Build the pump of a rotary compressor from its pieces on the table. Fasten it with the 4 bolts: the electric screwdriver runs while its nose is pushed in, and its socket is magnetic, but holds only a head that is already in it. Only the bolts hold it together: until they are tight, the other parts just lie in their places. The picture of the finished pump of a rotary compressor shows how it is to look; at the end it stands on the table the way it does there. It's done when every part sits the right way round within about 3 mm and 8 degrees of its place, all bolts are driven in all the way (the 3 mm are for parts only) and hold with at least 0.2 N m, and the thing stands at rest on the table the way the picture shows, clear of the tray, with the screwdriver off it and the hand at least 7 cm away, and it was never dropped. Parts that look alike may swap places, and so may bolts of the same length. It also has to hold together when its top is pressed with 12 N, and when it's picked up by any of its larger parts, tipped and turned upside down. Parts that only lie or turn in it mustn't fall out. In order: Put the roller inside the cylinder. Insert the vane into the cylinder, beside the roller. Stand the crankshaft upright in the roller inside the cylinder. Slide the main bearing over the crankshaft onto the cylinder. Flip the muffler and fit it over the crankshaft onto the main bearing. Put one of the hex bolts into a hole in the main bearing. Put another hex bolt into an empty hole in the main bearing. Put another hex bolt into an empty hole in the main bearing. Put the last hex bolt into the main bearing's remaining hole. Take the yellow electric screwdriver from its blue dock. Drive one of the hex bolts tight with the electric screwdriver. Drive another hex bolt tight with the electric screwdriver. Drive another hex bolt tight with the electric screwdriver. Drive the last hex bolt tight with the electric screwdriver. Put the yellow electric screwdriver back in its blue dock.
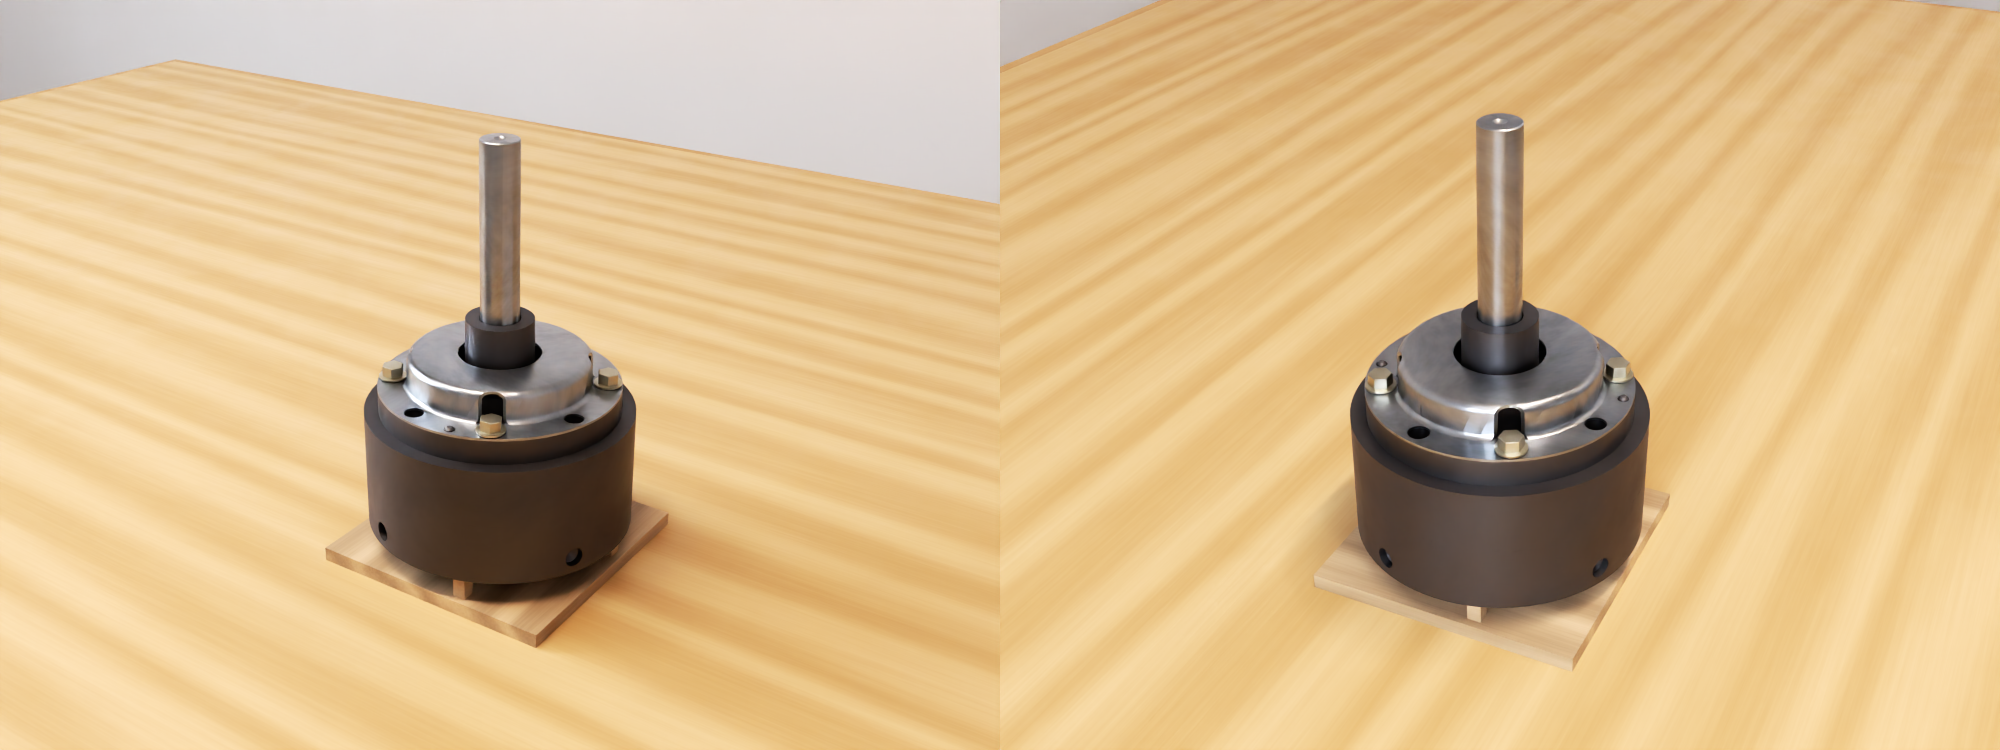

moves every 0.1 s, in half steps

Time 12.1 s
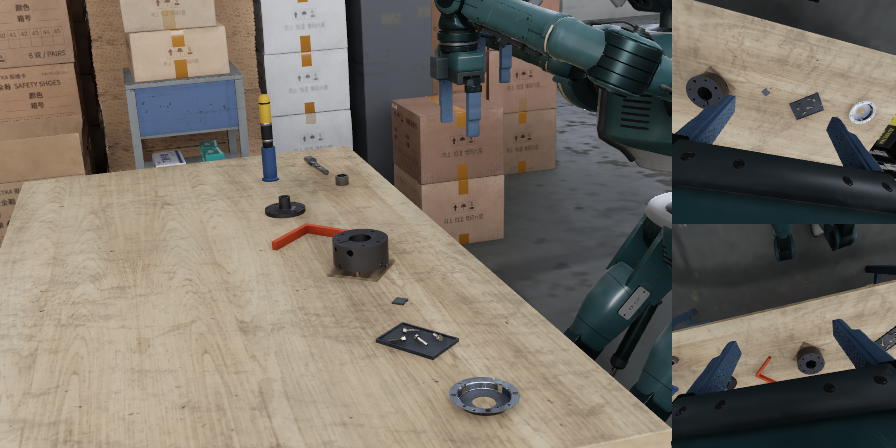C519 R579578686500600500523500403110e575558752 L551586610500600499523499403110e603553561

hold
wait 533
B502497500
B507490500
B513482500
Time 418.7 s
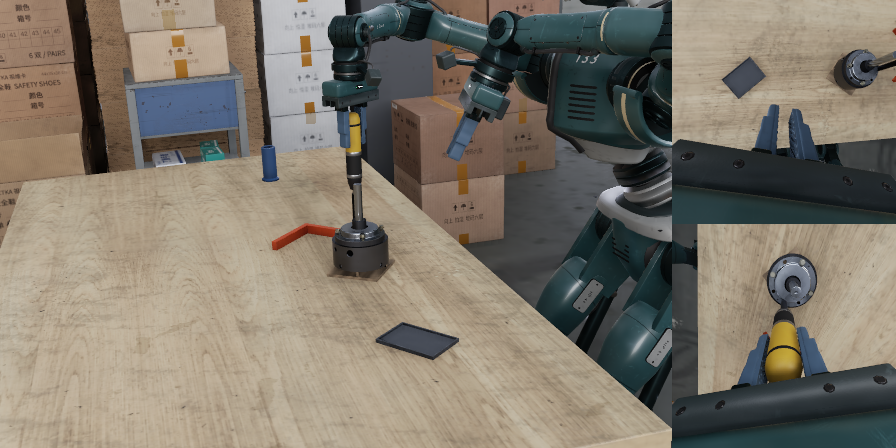C519 R507605669499600500428500431032e543552735 L547596603456590503503499600014e618543544

R499512501
hold
hold
hold
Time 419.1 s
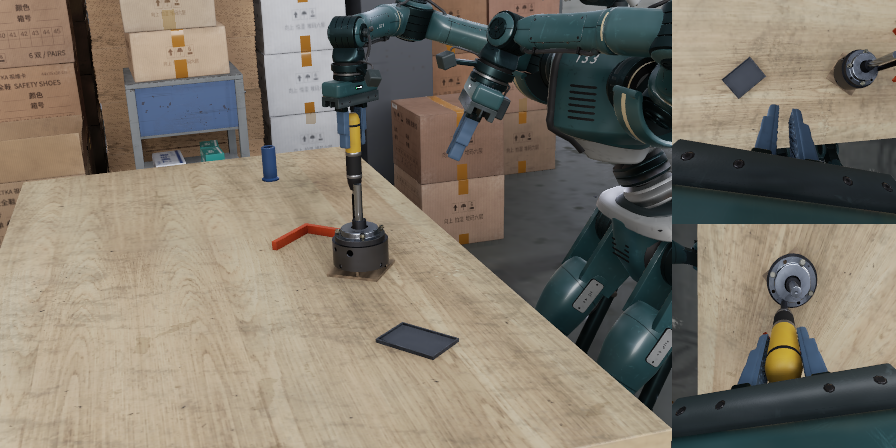C519 R507605669500600500428500431032e543552735 L547596603456590503503499600014e618543544

R500512500
hold
hold
hold
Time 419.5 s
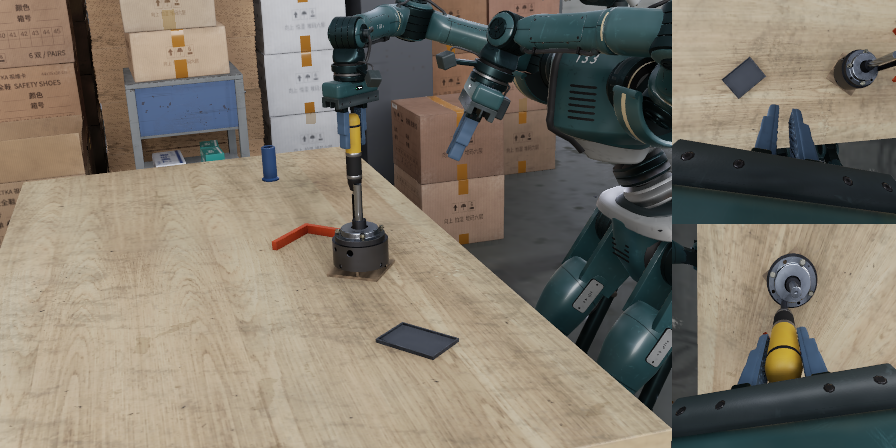C519 R507605669500600500428500431032e543552735 L547596603456590503503499600014e618543544

R499512501
hold
hold
R500512500
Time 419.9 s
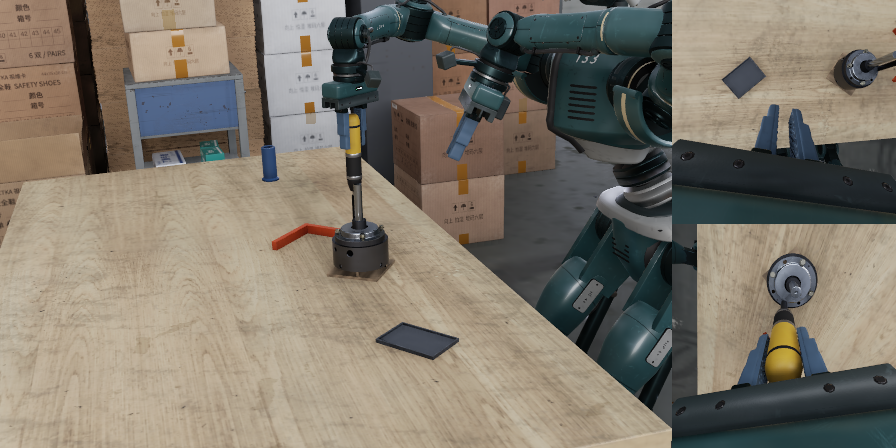C519 R507606669500600500428500431032e543552735 L547596603456590503503499600014e618543544

hold
hold
R500512500
hold
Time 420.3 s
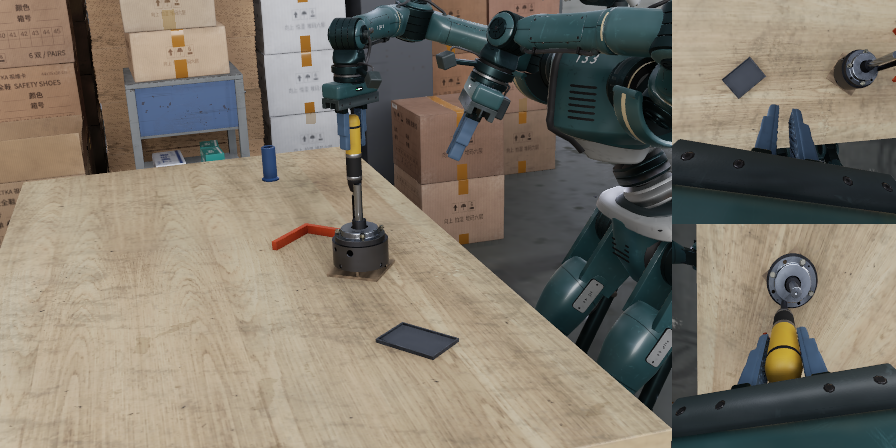C519 R507606669499600500428500431032e543553735 L547596603456590503503499600014e618543544

hold
R499512501
hold
hold
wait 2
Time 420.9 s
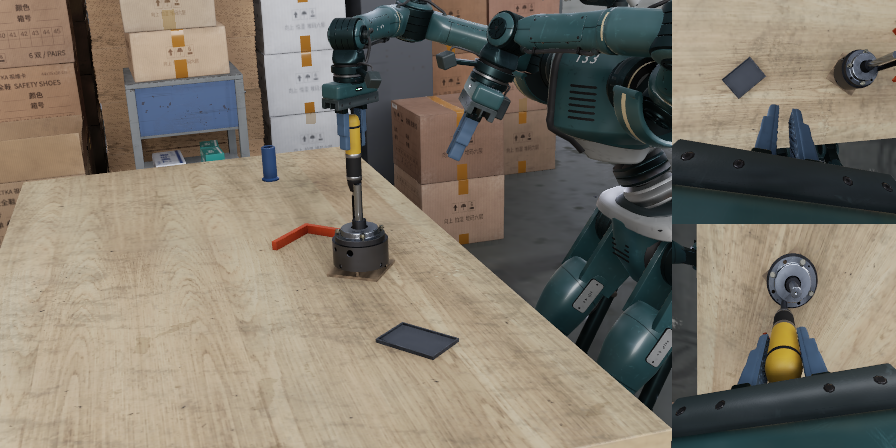C519 R507606669500600500428500431032e543553735 L547596603456590503503499600014e618543544

Re475610503
hold
R499512504
R499506504
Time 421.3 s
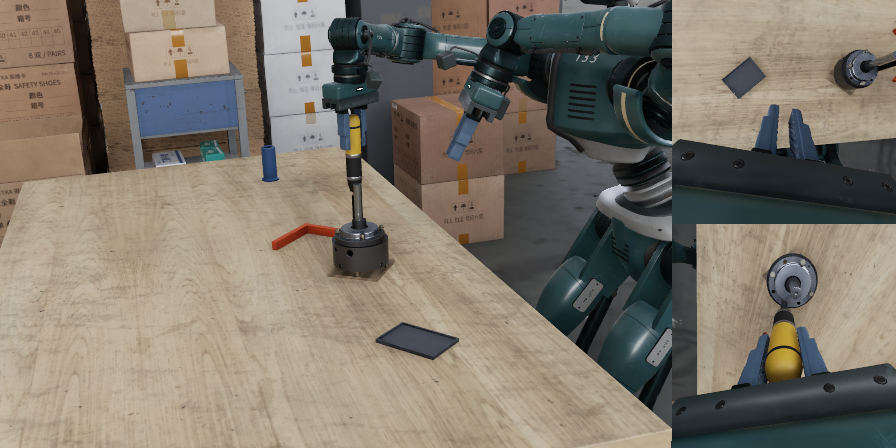C519 R507606669500600500428500431032e539566735 L547596603456590503503499600014e618543544

R501498501
R501488501
R500480500
R496468499
